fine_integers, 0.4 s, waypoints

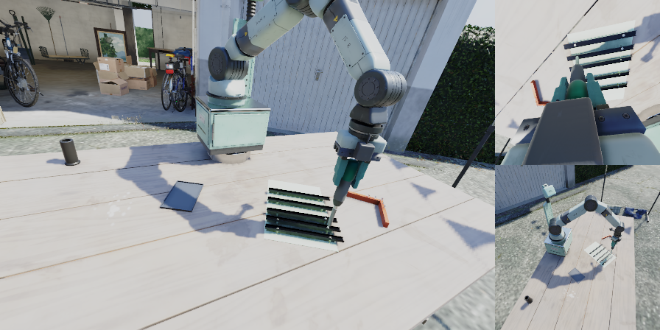R 550 87 179, 0 0 -100, -54 -84 0, 34. Camera 861 -372 451, -77 43 -47, 43 90 11
54965,8721,17860,30127,-8861,72,3399

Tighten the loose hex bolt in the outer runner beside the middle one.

54887,8782,17703,30125,-8857,64,36
